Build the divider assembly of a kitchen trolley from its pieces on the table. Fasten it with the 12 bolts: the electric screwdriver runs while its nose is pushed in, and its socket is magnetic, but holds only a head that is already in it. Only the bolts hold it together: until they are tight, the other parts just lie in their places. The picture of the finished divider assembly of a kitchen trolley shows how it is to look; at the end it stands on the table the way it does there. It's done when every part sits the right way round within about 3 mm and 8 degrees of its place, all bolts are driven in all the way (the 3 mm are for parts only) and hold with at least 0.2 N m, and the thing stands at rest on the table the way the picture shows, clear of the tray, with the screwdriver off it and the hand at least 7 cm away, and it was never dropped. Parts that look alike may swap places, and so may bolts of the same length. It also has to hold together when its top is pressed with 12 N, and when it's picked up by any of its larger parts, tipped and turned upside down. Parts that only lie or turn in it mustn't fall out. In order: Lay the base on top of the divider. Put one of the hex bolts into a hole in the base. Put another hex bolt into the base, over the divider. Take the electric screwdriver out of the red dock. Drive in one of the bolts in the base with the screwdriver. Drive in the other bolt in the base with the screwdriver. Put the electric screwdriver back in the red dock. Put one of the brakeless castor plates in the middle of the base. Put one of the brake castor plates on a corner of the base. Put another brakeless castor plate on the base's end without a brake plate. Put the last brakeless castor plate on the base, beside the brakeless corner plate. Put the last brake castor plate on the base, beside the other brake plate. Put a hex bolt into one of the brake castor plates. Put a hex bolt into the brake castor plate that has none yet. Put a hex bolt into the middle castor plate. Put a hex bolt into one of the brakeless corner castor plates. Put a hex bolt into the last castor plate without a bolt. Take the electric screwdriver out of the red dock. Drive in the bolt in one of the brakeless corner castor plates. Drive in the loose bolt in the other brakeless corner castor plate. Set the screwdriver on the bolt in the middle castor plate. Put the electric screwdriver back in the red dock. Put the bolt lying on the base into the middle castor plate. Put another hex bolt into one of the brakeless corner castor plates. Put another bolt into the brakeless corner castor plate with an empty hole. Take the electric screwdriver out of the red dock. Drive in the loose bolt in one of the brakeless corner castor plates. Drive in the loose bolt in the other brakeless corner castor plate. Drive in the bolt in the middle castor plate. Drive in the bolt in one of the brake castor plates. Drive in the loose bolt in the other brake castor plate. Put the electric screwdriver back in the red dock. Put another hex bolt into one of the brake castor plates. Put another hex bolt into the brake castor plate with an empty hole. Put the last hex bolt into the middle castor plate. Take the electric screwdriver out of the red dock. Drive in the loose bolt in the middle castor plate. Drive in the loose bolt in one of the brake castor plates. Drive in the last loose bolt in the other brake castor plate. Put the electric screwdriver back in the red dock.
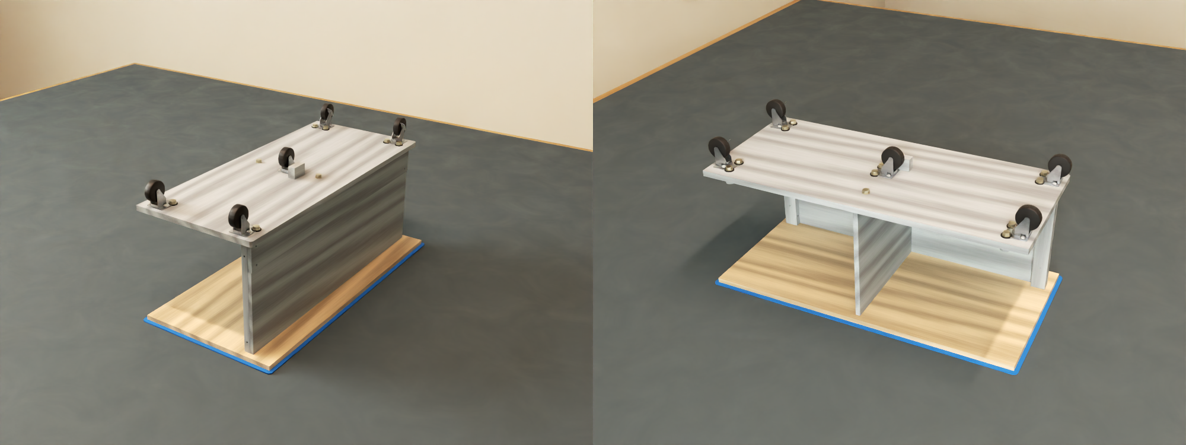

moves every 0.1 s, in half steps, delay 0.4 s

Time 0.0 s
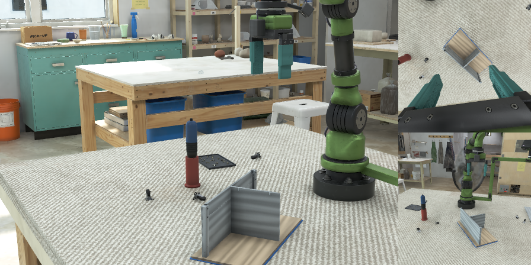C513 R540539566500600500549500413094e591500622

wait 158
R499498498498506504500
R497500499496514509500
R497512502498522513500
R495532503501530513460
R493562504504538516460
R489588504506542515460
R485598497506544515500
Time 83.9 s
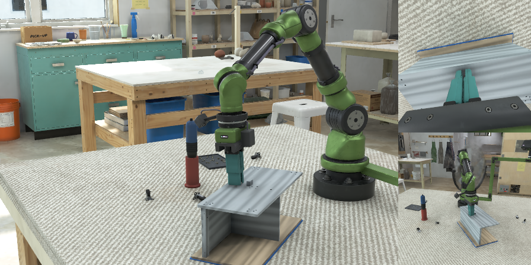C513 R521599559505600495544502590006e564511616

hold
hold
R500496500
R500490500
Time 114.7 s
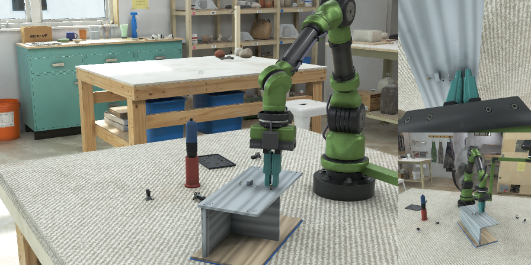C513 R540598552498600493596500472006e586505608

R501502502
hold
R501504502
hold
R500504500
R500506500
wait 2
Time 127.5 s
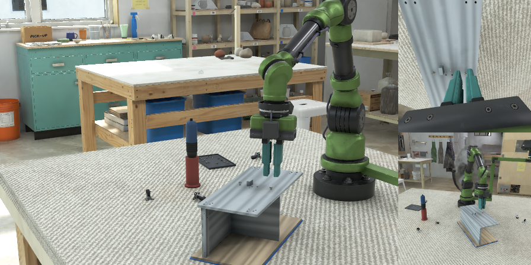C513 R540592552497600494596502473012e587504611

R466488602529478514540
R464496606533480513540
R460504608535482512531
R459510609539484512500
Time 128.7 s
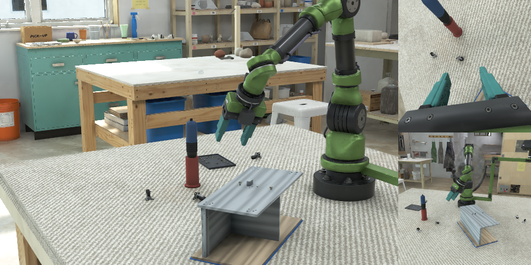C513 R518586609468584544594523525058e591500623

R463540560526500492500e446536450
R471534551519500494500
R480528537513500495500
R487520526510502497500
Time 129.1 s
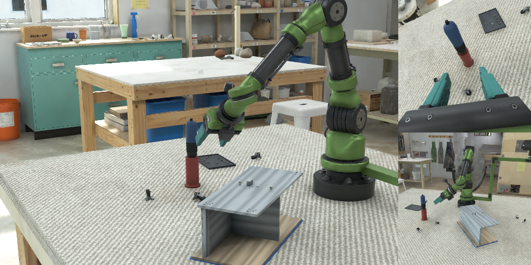C513 R505593628465564568593512535058e579505612

R493512516
hold
hold
hold
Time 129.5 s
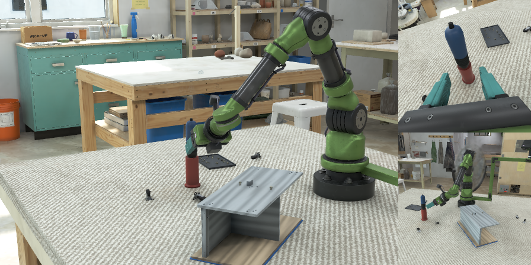C513 R499600639469555578593501536058e569512604

hold
hold
R498500501
R494500510
R488500523
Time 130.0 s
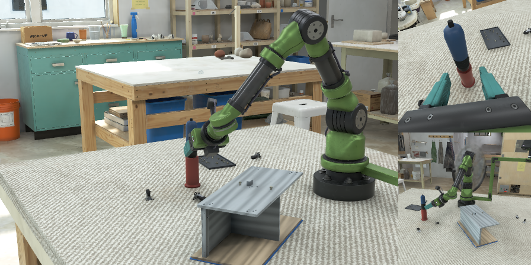C513 R498602641470553579593500536058e567514603

R486500531
R486500536
R488500532
R491500524
R494500517
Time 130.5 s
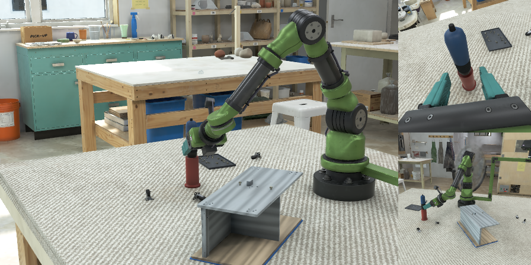C513 R496602644470553579593500536058e566514603

R495500512
R497500506
hold
hold
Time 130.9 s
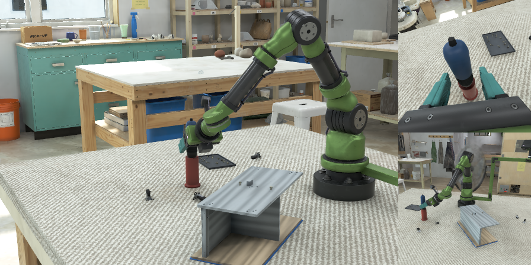C513 R494602651470553579594500535058e564514605

R500500500500500500460
R500500500500500500460
R500500500500500500460
hold
R500500500500500500460
R500500500500500500464
R500500500
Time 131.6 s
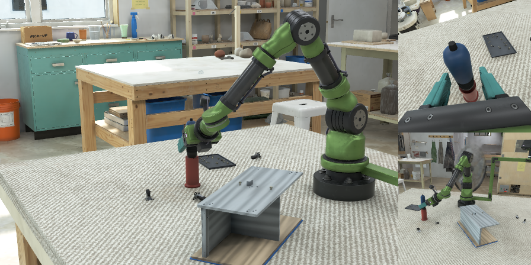C513 R493602652470553579593500536058e564514606

hold
hold
hold
hold
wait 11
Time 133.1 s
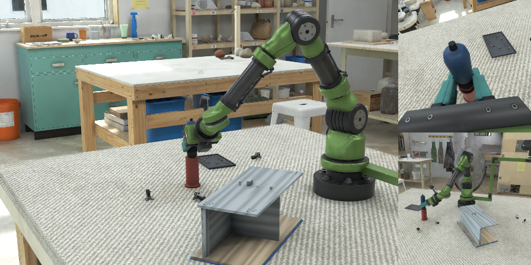C513 R493602652470553579593500536033e564514606

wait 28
R500496500
R500488500
R500472500
R500456500
R500440500
R500428500
R497422499
R497420499
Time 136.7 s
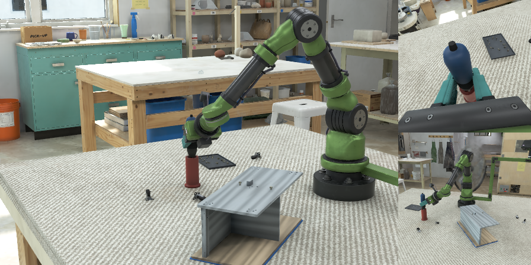C513 R493598652470553579593500536033e565513607

R500432493495494499500
R505452481484484496500
R511456459474474494500
R515448438467464494500
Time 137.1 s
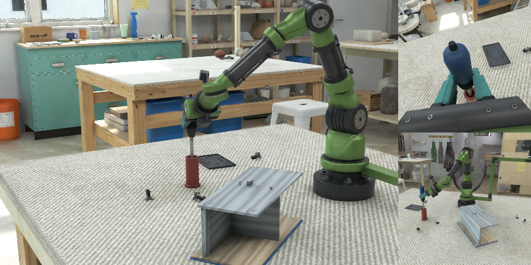C513 R493582652470553579593500536033e573507612

R522444421468460497500
R525444410478460501500
R525452403490464506500
R526462400499468510500
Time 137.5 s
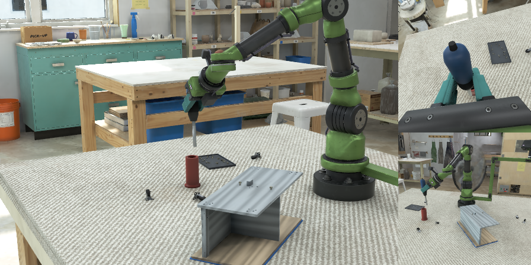C513 R495570645461566564587504549033e584502622

R528470399506472515500
R529474401513478518500
R531476402517480518500
R535476400516482516500
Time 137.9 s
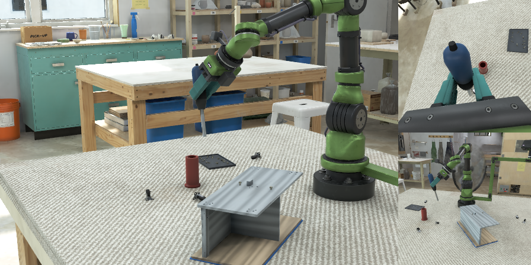C513 R500559625444572541569513571033e599499635

R536478399515484514500
R536484399516484512500
R537496400515486510500
R536508401513486506500
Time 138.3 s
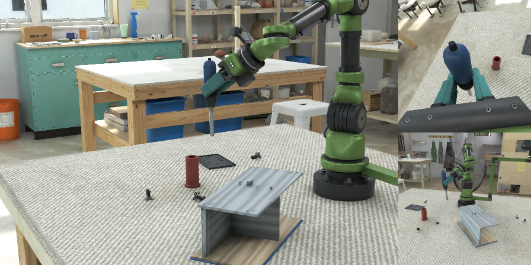C513 R507553603429560537554513583033e601499636

R531520406510486501500
R528532415507488496500
R520538431505490493500
R513540446502492492500
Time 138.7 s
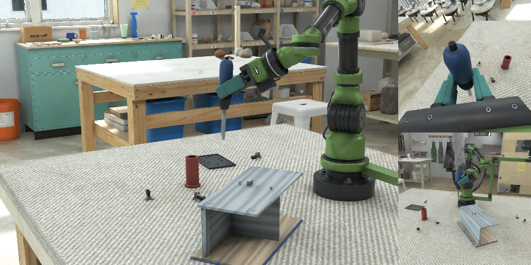C513 R515551580420549534543507590033e598499627

R509534463501494495500
R507526475500496496500
R504516486
R501506495499498498500
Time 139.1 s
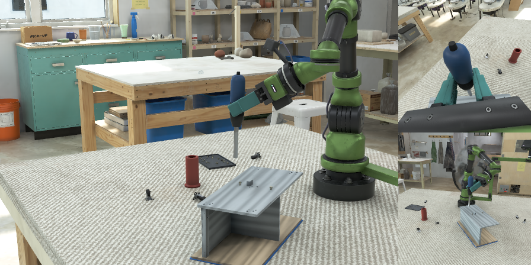C513 R520558563419551530535501593033e593502615

hold
hold
R498498501
hold
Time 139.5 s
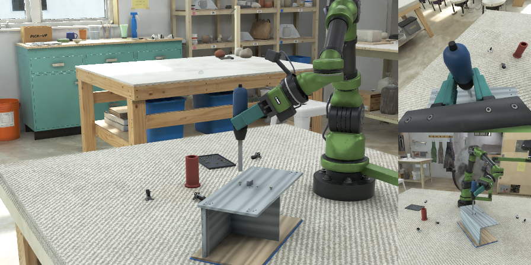C513 R521564558420553528533500594033e591503610

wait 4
R500504500501500502500
R500514500
R502518499
R502518499
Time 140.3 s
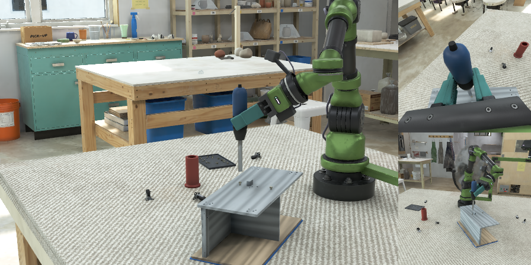C513 R521564558420553527533500595033e591503610

R502516499
R502512499
R500508500
R500506500
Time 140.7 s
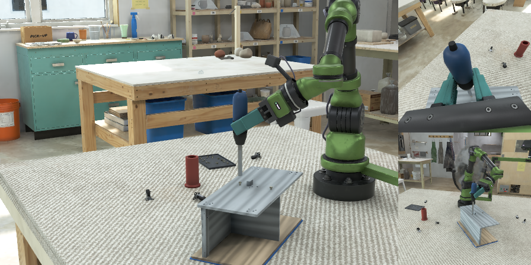C513 R521567558420553528533500595033e591504609

R501504502
R503502501
R501500502
R499500503
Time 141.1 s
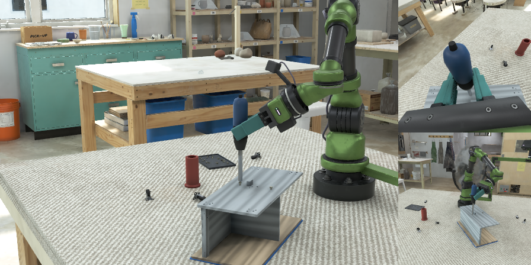C513 R521569558420553528533500595033e590504608

R497500502
R495500499
R495500496
R500500496
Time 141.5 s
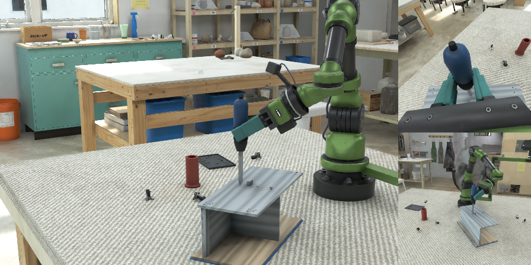C513 R521570558420553528532500595033e590504608

R504498495
R506498499
R505500501
R503500505
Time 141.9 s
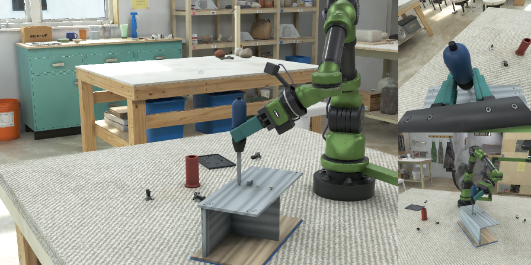C513 R521570558420553528533500595033e590504607

R500500504
R496500505
R494500501
R496502498
